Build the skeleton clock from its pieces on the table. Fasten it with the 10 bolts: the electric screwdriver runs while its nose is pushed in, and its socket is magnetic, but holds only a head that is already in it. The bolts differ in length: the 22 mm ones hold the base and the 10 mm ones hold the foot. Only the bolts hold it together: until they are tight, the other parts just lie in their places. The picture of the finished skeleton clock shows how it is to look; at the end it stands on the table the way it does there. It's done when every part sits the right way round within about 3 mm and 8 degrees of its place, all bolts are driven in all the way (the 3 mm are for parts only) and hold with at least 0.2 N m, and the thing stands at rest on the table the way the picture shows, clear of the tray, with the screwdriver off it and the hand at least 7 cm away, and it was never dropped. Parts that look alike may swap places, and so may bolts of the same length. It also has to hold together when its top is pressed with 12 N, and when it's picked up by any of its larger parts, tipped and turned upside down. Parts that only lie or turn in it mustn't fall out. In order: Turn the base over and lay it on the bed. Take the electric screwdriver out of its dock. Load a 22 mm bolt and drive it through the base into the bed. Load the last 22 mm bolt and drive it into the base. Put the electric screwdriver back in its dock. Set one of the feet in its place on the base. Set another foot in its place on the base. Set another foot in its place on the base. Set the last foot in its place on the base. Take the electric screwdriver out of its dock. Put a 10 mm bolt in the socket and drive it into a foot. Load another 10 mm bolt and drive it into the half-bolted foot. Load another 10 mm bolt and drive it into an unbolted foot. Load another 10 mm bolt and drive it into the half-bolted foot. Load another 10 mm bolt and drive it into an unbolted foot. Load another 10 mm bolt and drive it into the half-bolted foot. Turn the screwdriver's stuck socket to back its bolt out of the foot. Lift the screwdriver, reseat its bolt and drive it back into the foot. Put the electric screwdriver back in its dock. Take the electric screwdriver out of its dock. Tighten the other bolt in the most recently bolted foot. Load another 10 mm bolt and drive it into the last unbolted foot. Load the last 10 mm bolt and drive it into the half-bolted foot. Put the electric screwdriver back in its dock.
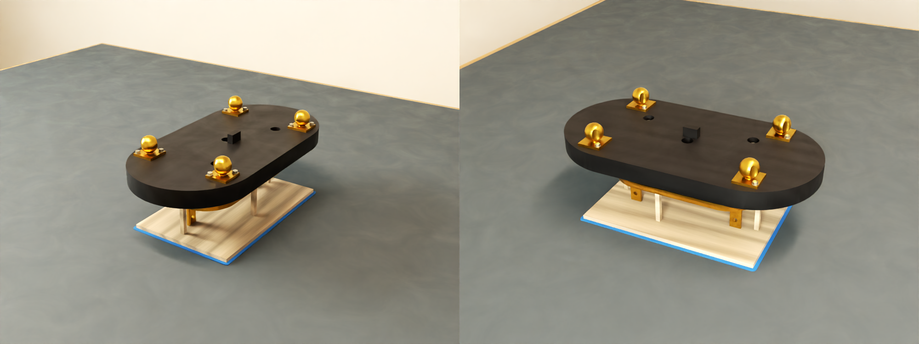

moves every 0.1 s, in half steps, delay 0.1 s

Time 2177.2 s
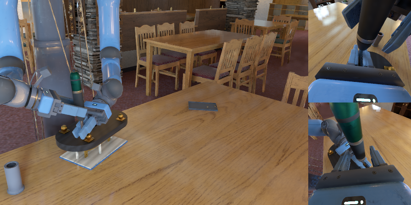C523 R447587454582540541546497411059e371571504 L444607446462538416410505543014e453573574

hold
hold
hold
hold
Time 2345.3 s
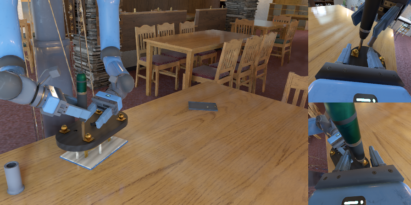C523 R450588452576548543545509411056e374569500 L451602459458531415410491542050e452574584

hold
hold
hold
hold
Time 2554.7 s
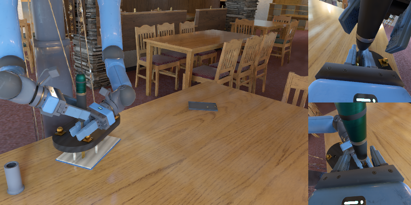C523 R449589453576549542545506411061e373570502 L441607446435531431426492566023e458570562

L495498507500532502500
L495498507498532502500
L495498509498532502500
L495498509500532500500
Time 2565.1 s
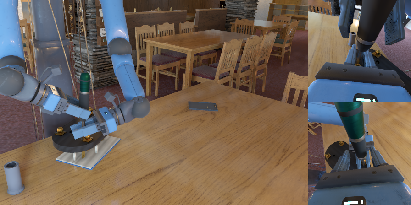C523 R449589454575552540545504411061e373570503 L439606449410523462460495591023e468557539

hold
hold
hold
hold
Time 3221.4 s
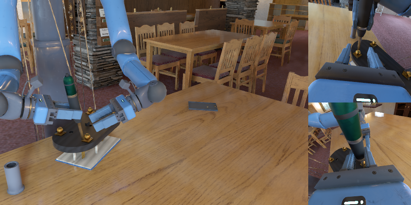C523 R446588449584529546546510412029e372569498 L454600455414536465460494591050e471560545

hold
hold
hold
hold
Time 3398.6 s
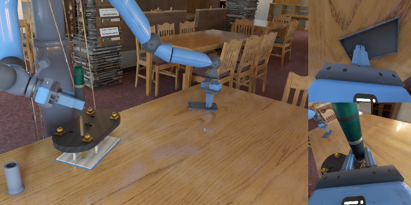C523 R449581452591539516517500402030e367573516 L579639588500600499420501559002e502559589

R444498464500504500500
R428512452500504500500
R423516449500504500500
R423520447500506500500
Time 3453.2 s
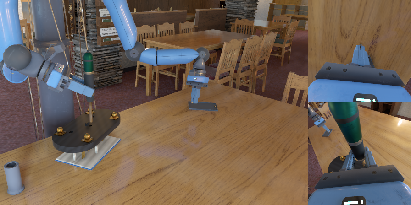C523 R454574462587547515517499401030e367574519 L553625564487594469424511564002e480569587

R493468548 L419472434476506514500
R495468545 L419470432476506516500
R494470541 L417468432478506515500
R491476536 L417468432478506517500
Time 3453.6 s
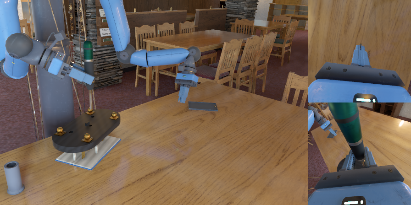C523 R453567472587546515517500402030e364574525 L535619549476585454426515566002e470572587

R492480528 L415472432478506517500
R495488521 L417474432478506517500
R496498513 L419474432481506519500
R499504506 L419474432481504519500
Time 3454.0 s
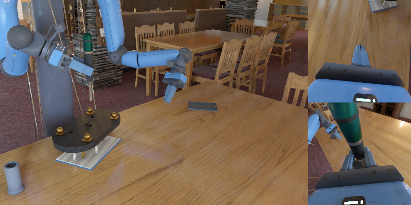C523 R451563479587546515517500402030e362574528 L517612535464574443427516567002e460574587

R500502502 L419474434481504519500
L419476434481504521500
L419482432481502521500
L417484432483502523500
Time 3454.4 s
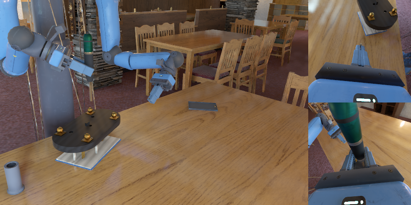C523 R451564479587546516518500402030e361574529 L499607520452560436428515568002e453574588

L417480436483502523500
L416478438483500523500
L416478440484500525500
L416480440486498524500
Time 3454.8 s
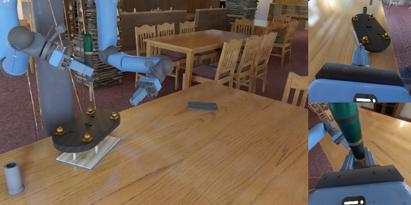C523 R451564479587546516518500402030e361574529 L481602505443543430427511567002e448574591

L418484438486498524500
L420488439486496524500
L427492444488496524500
L438494453491496520500
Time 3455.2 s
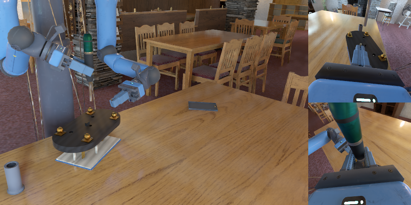C523 R451564479587546516518500402030e361574529 L463599492437524426425504566002e447574594

L453496459494498511500
L464498465497498507500
L473498468
L480500475
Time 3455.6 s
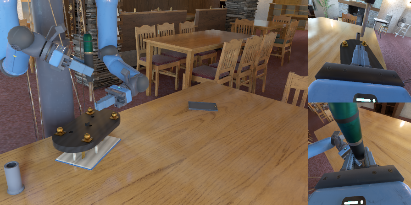C523 R451564479587546516518500402030e361574529 L452598483436514424423500564002e448574594

L490500487
hold
L500498500
hold
hold
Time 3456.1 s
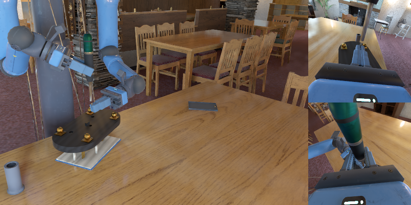C523 R451564479587546516518500402030e361574529 L449598479437514424423499564002e449574593

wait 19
R500500502
R500504502
R502506502
R502504502
R500504502
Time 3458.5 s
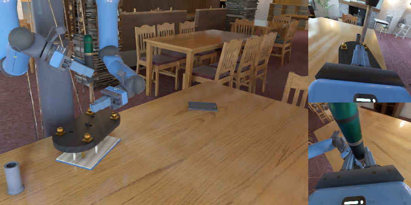C523 R452565480587546516518500402030e361574530 L449598479437514424423499564002e449574593

R500504500
R500502500
R498502500
hold
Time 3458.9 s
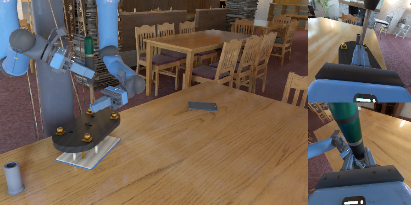C523 R452566480587546516518500402030e361574530 L449598479437514424423499564002e449574593

R500502502
hold
hold
hold
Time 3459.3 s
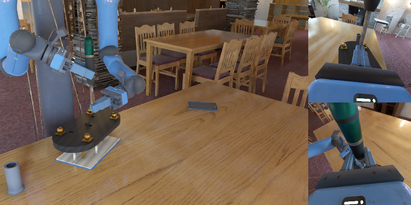C523 R452567480587546515518500402030e361574531 L449598479437514424423499564002e449574593

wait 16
R500502500
R500506500
R500510500
R500510500
R500510500
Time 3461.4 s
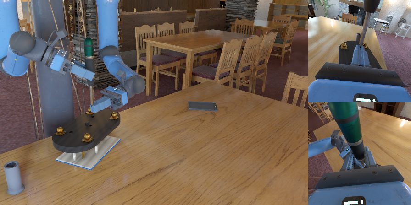C523 R452568480587546516518500402030e360574531 L449598479437515424423499564001e449574593

R500512500
hold
hold
hold
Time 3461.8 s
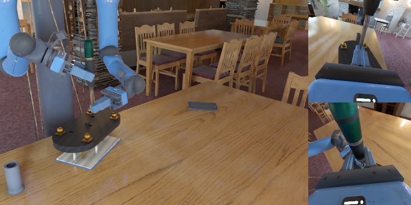C523 R452569480587546516518500402030e360574531 L449598479437515424423499564001e449574593

hold
hold
hold
R500500500
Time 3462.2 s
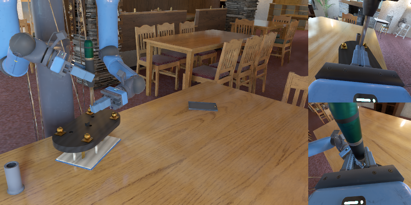C523 R452569480587546516518500402030e360574531 L449598479437515424423499564002e449574593

R500496502
hold
R500500502
hold
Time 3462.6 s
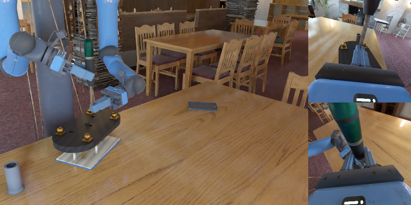C523 R452568480587546516518500402030e360574531 L449598479437515424423499564002e449574593

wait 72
L500498500500500500514
R500500500 L500498500500500500509
R500498502 L503496504
L515496516
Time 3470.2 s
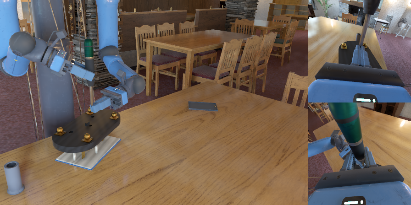C523 R452568480587546516518500402030e360574531 L449598479437515424423499564002e449574593

L529500530498500498500
L540506538499500492500
R500496500 L549508545498498484500
L566510551496496472500
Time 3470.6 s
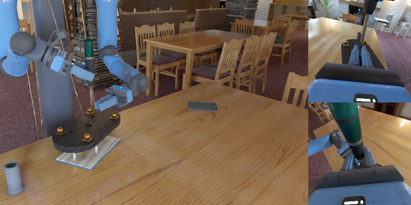C523 R452568480587546516518500402030e360574531 L455598485437516424423502564011e448574594

L579514555496496462500
L582516558497498456500
R503498504 L582516560497500454500
R516504514 L582516560499500456500
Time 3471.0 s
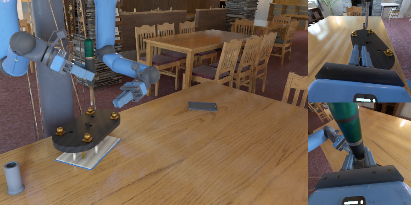C523 R452568480587546516518500402030e360574531 L471600497445529422425524561011e444574596

R532510523 L582516562501502455503
R544510534 L583516564503504453500
R548510537 L585518564505506455500
R548512539 L587518564505508455500
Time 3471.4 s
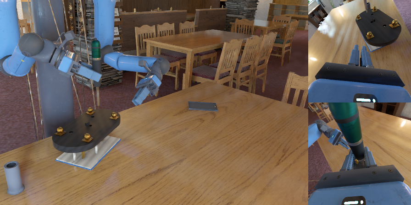C523 R458570484587546516518500402030e360574531 L489604510457545422438548562011e443574594

R548512539 L586516562507510456495
R544514534 L584518562509510456500
R535518527 L581520565511512456500
R521524519500502498500 L583518564512514458500
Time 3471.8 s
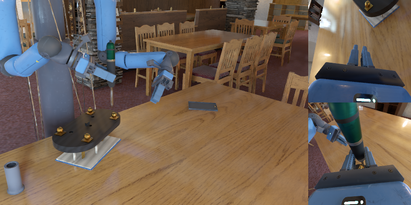C523 R469573492587546515518500402030e359574530 L507607524470561427461562568011e448574590

R512528510 L585518566514514459500
R503528506 L587516568516516459500
R498526502 L587516568516518461500
R498516500 L586518570519518463500
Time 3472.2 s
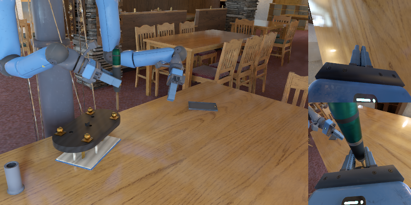C523 R472579495588546515517499401030e358574531 L526611538484575435488564576007e456574589

L584518570519518463500
L584516570521518464500
L584514570521518466503
L586514570521520468503
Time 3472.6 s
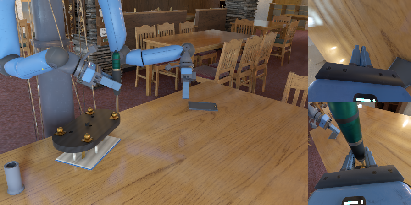C523 R472582495588546515517500401030e357574531 L544615553498585447515552584007e465573589

L586516572524520470503
L584516574526518472503
L584514574526520474497
L586512572525520476500
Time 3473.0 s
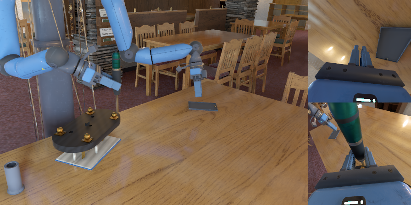C523 R472582495588546515517500401030e357574531 L563618569511592461537532587010e476571590

L585512568525520478500
L578512561526518482500
L569514552522514485500
L550522533514510488500
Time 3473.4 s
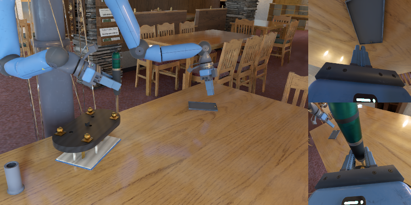C523 R472581495588546515517500401030e357574531 L580621584521595476553510584005e488566592

L528526514509506493500
L512516502
hold
hold
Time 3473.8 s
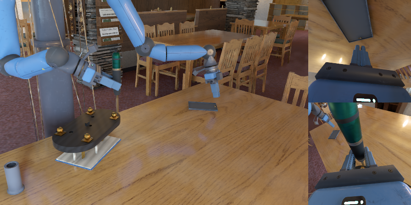C523 R472582495588546515517500401030e357574531 L588626588525595481558501582005e493564593

hold
hold
hold
hold
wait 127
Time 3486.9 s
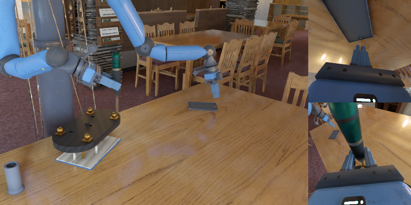C523 R472582495588546515517500401030e357574531 L588626588525595482558501582005e493564593

hold
hold
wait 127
R500498502 L500506500500500500495
R499498508 L506522497
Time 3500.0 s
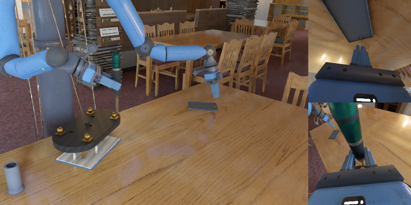C523 R472582495588546515517500401030e357574531 L588626588525595482558500582005e493564593

R498500514 L509536495
R498502512 L509540495
R499504508 L507534495
R499506504 L504524497
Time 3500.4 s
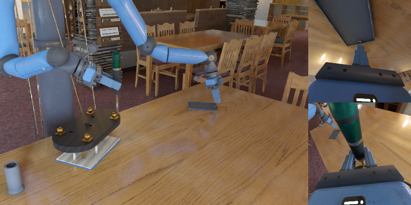C523 R472582497588546515517499401030e356574532 L590634587525595481557501582000e496562592

R498508502 L502514500
R500508500 L496506503
R500506500 L493502505
R498502500 L487502508
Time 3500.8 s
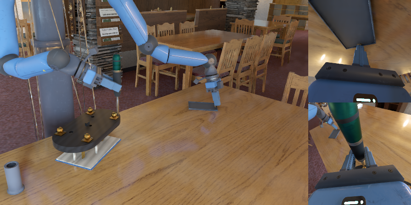C523 R472584498588546515517500401030e356574532 L590637587525595482557501582000e497562592

L485500510
L485500510
L485498510
L486498512
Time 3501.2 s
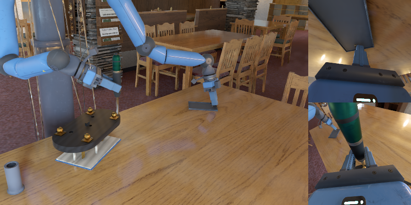C523 R472584498588546515517500401030e355574533 L587637589525595482557501582000e494563593

L486498512
L485500510
L487496508
L495488505500500502500
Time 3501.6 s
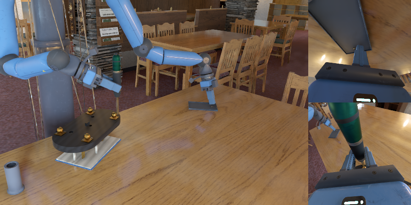C523 R472584498588546515517500401030e355574533 L584637591525595482557500582000e491565594

L502480500503500506514
L504478497510500513507
L502480498515500520509
L500478500518500526500
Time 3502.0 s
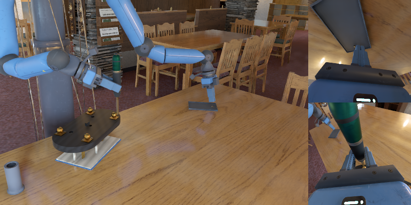C523 R472584498588546515517500401030e355574533 L584633591519597486557500582009e492564593

L496478503518500528500
L496482501515500522500
L498488498510500515500
L498492500505500505505
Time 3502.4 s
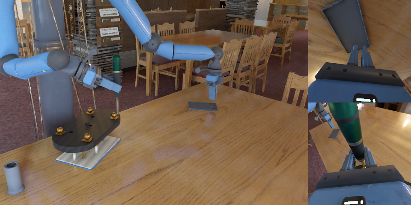C523 R472584498588546515517500401030e355574533 L583629591501600498557501582009e502559591

L498496500
hold
hold
hold
hold
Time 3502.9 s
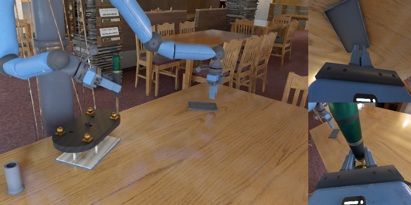C523 R472584498588546515517500401030e355574533 L583628591500600499557500582009e503558590

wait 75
L501496496495502497500
L501492492491506491500
L498488488485512484500
L498484486481514479500
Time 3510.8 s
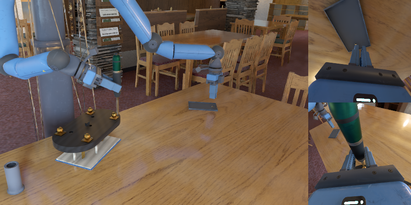C523 R472584498588546515517500401030e355574533 L583628590503600496559501581009e501559591

L500486484480514477500
L500492484483514478500
L502506486487510484500
L502518490493506491500
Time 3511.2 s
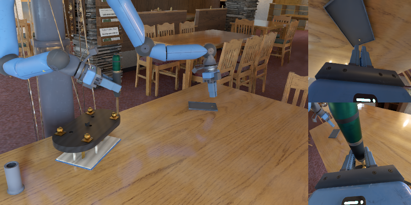C523 R472584498588546515517500401030e355574533 L583625587519597481568501574009e492564592

L503514495
hold
hold
hold
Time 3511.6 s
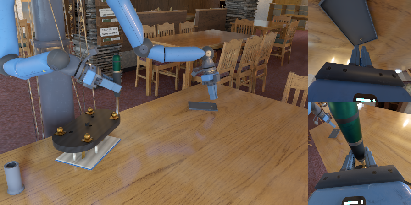C523 R472584498588546515517500401030e355574533 L584627585522595478570501572009e491565592

hold
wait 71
L500500500500498500500
L500504500500492500500
L502508500500484500500
